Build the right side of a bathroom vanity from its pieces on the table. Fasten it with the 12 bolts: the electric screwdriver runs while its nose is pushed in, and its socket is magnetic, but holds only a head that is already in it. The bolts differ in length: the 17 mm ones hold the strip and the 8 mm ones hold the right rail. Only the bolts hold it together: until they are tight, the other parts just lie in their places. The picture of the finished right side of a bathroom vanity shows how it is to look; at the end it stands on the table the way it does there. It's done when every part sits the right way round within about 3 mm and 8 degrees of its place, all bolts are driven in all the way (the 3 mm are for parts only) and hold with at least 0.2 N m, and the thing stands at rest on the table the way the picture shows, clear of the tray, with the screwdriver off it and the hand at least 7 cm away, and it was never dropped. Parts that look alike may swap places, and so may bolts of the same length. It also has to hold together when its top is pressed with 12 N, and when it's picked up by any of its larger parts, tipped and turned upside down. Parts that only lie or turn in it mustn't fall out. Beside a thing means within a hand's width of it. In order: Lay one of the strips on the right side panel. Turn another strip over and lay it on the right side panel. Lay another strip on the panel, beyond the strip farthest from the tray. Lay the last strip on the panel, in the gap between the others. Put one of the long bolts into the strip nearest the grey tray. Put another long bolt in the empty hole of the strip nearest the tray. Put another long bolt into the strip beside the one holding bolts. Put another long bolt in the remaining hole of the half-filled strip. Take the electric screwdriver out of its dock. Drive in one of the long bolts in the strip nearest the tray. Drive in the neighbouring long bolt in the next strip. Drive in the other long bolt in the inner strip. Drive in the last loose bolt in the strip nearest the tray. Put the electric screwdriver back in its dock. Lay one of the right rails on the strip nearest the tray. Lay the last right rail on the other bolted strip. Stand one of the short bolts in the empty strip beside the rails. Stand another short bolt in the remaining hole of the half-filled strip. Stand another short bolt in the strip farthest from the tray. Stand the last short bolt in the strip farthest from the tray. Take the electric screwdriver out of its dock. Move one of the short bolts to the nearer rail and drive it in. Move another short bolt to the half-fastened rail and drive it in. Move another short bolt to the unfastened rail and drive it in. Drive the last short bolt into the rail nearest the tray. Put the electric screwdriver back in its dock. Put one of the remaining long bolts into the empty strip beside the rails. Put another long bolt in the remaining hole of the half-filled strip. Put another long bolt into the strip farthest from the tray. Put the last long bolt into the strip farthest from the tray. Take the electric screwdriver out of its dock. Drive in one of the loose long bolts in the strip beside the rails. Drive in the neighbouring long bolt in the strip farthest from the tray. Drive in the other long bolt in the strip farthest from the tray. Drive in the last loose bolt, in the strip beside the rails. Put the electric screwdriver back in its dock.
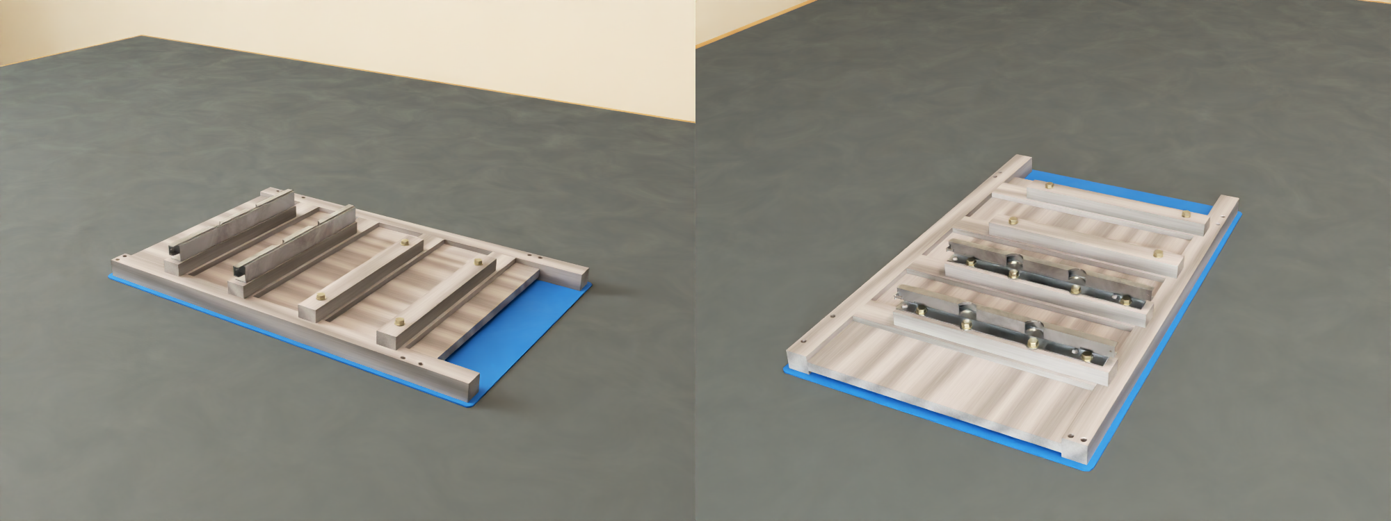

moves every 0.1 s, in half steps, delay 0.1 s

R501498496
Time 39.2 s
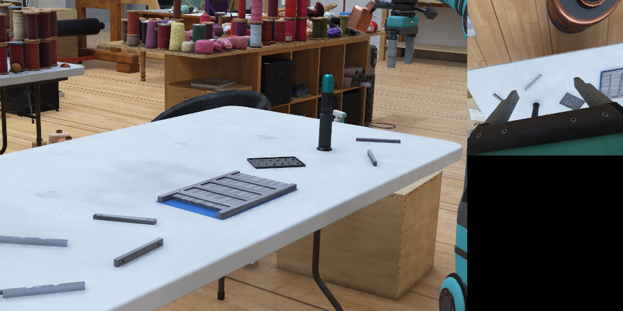C514 R612565769500600499444499417110

hold
hold
R500496498
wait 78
R501498496500500500497
R502504500500504500507
R505516507500508500490
R512536518500518500493
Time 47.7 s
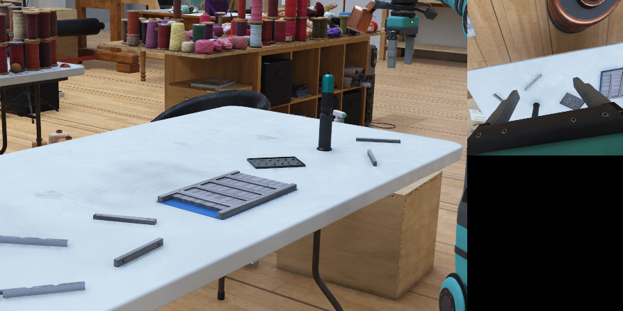C514 R612566770500600499444499417106

R516554529500526500492
R522576540500536500500
R527594550502544500490
R532606555502550500500
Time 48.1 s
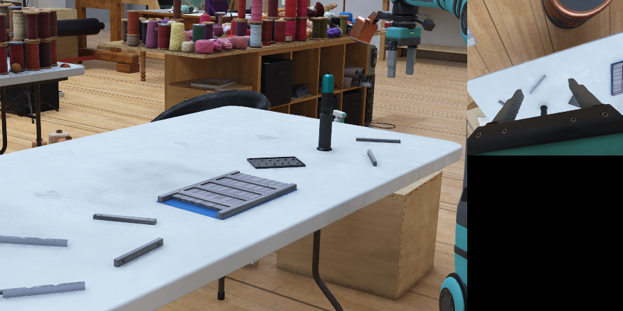C514 R614575775500600498432499426080

R534614560502554500490
R532616559500554500500
R530616559500554500490
R530616559500554498500
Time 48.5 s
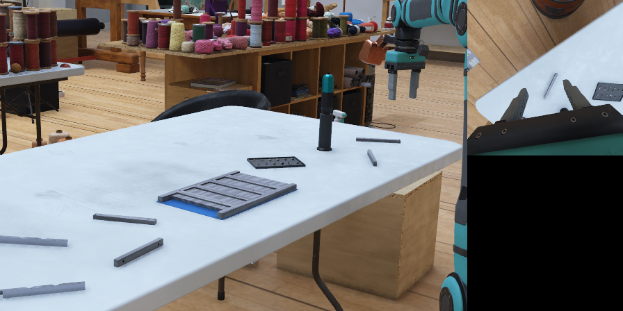C514 R619593784500600498414499449060

R529616561502556498490
R531618561502556498500
R531618563502556500495
R530610557502550500500
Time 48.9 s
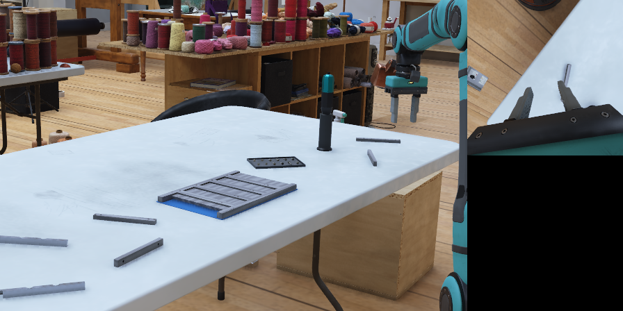C514 R624611795500600498403500477045

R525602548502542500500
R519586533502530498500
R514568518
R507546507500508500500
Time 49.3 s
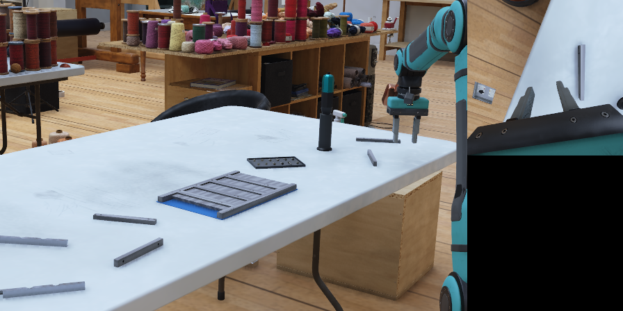C514 R627628802500600499400500499045

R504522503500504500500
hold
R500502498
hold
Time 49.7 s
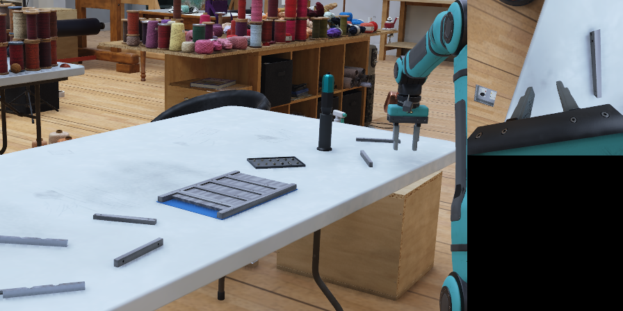C514 R628632803500600499400500502045

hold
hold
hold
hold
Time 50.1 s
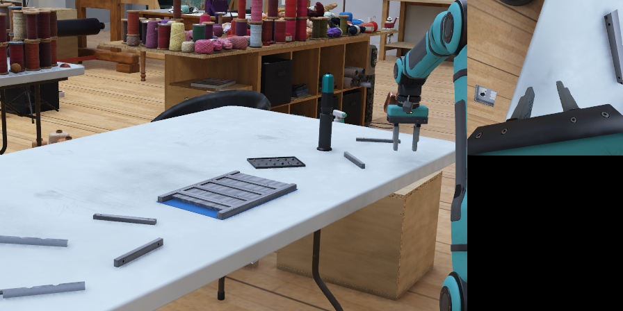C514 R628632803500600499400500502045

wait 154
R498496498502498500500
R486498496504496501500
R469498493510494499500
R447500492514490500500
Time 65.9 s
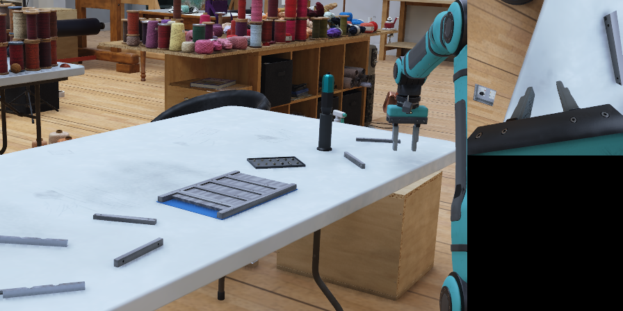C514 R627632803500600500400500500045

R429498490520486501500
R415498489522482501500
R411500487524480502500
R407500486524480503500
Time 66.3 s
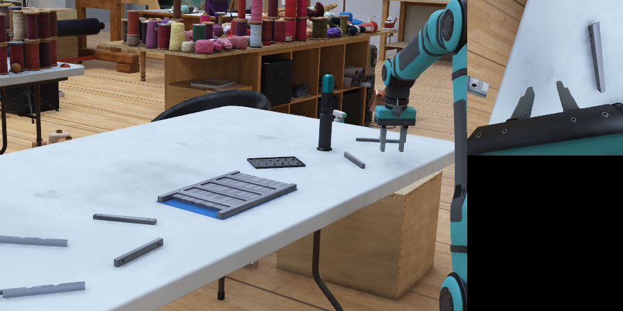C514 R616633802500600510400500493045

R405500486524480503500
R405498486524482503500
R407500488523482505500
R425508489519486505500
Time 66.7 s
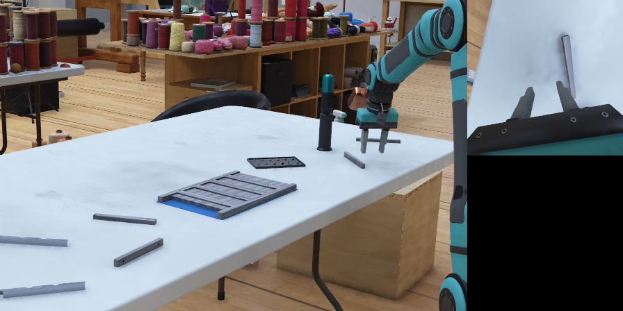C514 R602633800497598522402501482045

R447518492514490504500
R473522494508494503500
R490518497
R502508498
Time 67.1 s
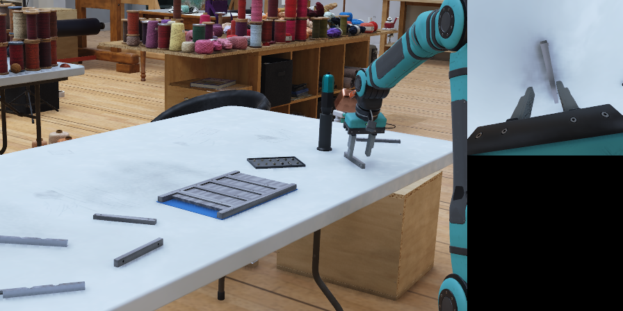C514 R593636799493596529403500477045

R506500499
R508494499
R510492499
R510492499
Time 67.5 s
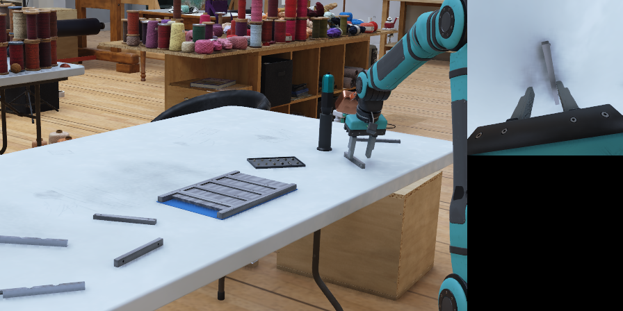C514 R594637799493595529403500476045

R510494499
R510494499
R510494499
R510492499
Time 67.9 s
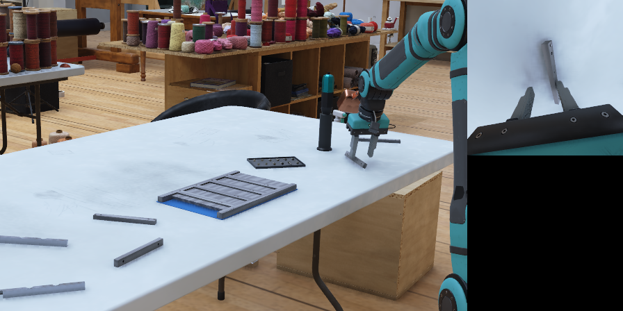C514 R595636799493595529403500477045

R508490497498500500500
R502490486488500496500
R496490475475500494500
R491494462463500491500
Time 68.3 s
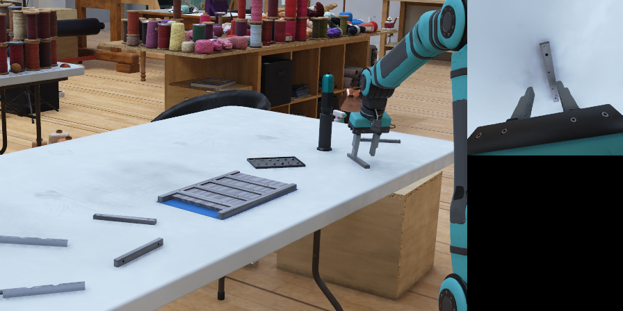C514 R597635799494596526403500477045

R490496456457500490500
R492498460461500490500
R494496469469500493500
R497496479
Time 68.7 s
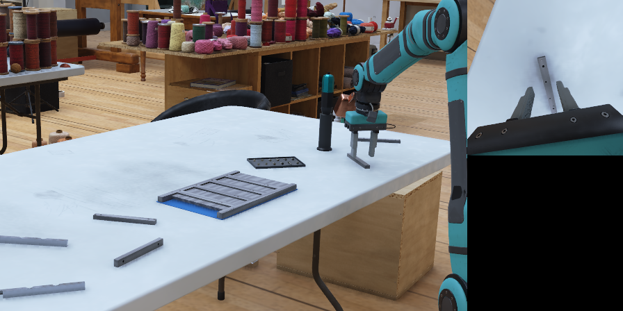C514 R595635793499600506403500477045

hold
R499496494496500499500
R501496496
hold
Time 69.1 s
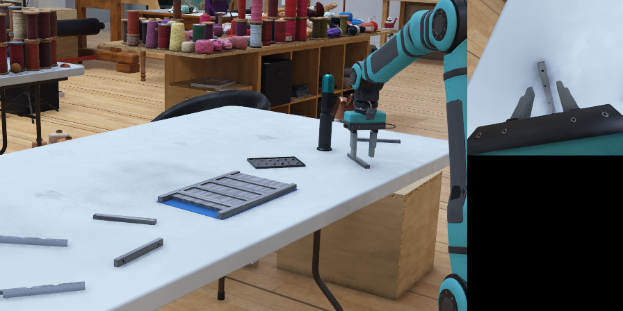C514 R595635791500600500403500476045

hold
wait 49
R500500498500500500489
R499512496500502500500
R497522493
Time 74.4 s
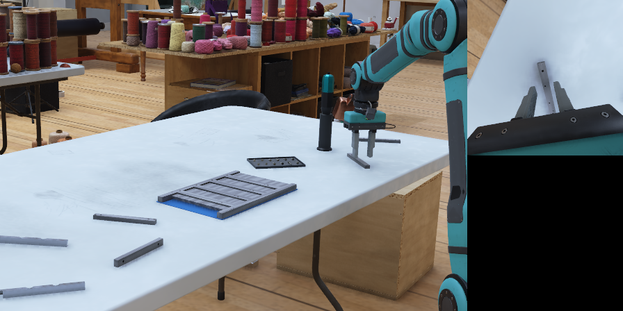C514 R595635791500600499403500477034

R497526493
R499522494500502500500
hold
hold
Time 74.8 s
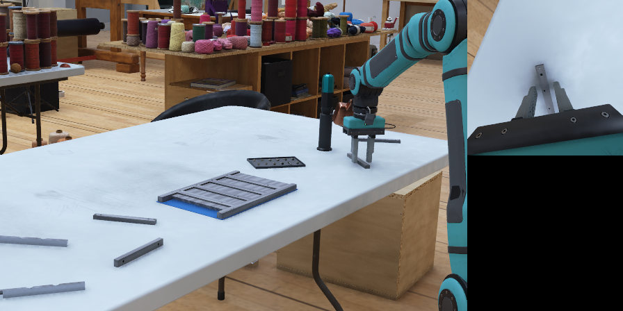C514 R594639790500600499403500478034

R500500498
R500498498500500500466
hold
hold
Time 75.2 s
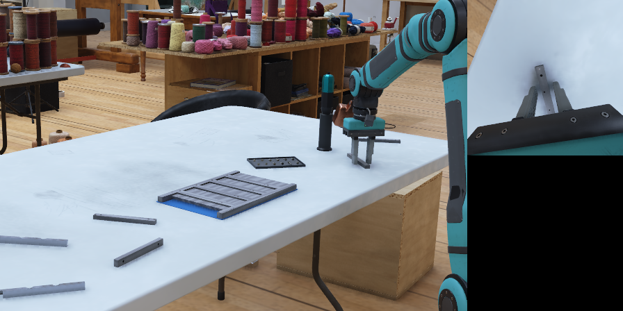C514 R594640790500600499402500478021

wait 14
R498486498
R497468495
R482454483500496500500
R463448466500490500500
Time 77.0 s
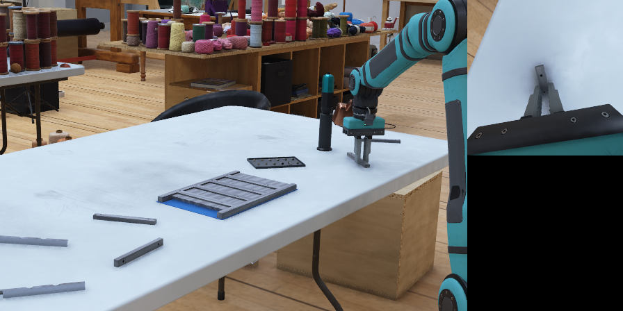C514 R594639790500600499402500478014

R435458444500482500500
R413472429500478500500
R401484419500474500500
R395488414500474500500
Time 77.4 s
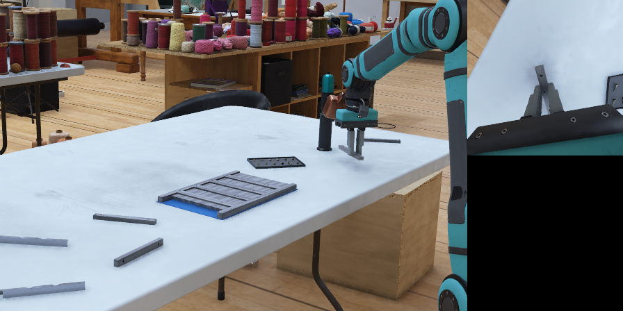C514 R586632784501600499404500471014

R394490412500472502500
R392490411500472502500
R390490411500472502500
R390492409500474502500
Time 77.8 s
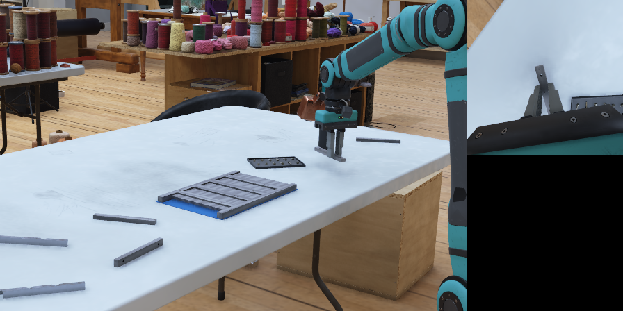C514 R570631770501600499410501457014

R392492411500474502500
R392492411500472502500
R392494411500472502500
R392492411500472500500
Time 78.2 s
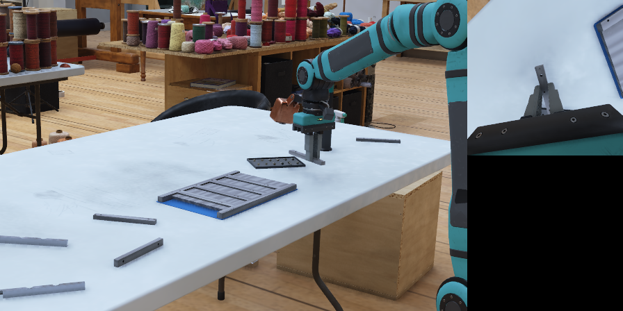C514 R553630757501600500417500444014

R392490411500472500500
R392490411498472502500
R392490411498474502500
R392492411498474502500
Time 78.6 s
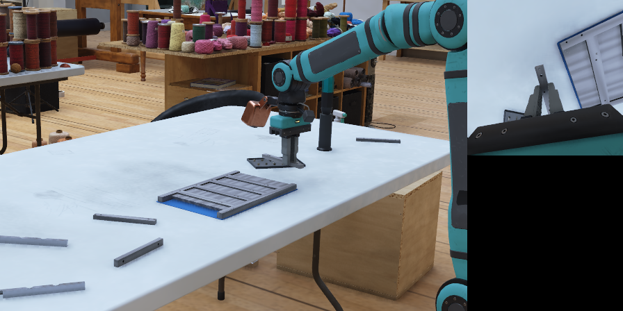C514 R537629743501600500427501432014

R401498419500476502500
R413508429500478502500
R437520448500484502500
R460530468
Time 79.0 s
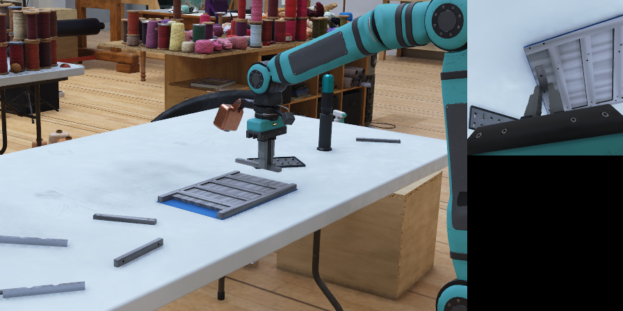C514 R521629730501600500437501423014

R480526485
R493516493
hold
hold
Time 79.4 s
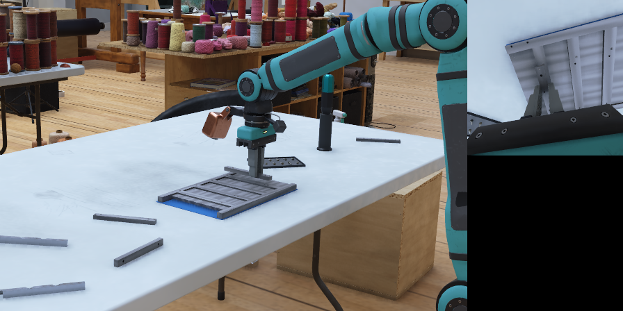C514 R516633726501600499440500420014

hold
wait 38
R500500498
R501504496
R499508494
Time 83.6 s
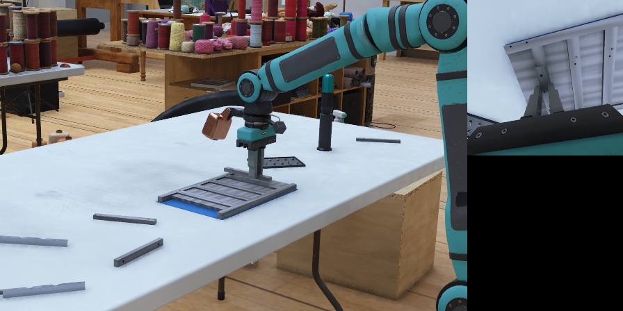C514 R516634726501600499440500420014

R499510494502498502500
R499510494
R501508496
R501508496500500500500
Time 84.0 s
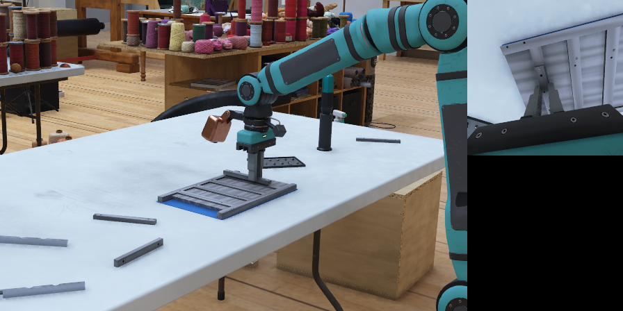C514 R516635726500600500440500420014

hold
hold
hold
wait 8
R500502498500500500514
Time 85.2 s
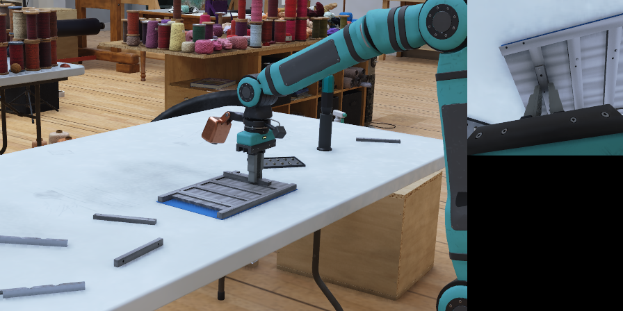C514 R516636726500600500440500420014

R500502498500500500512
hold
R502490500
R502480500
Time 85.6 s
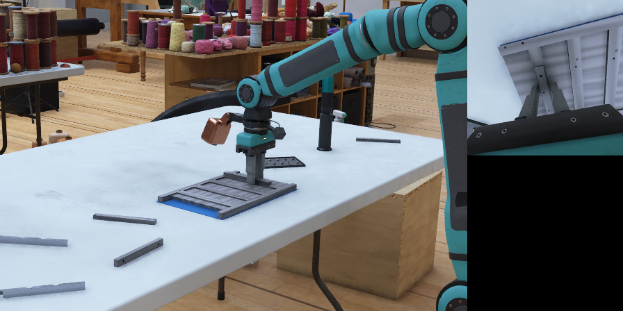C514 R515637725500600500440500420026

R502468500
R502462498
R502464498
R500470498
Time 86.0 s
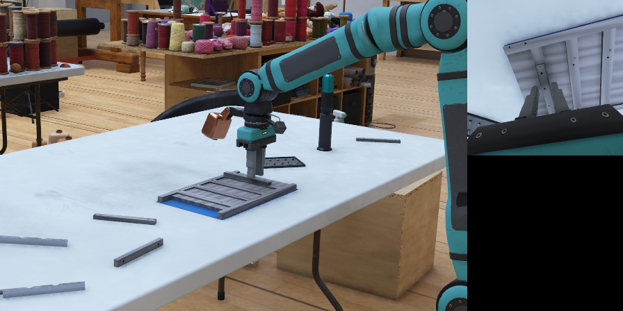C514 R516632726500600500440500420026

R500480498
hold
hold
hold
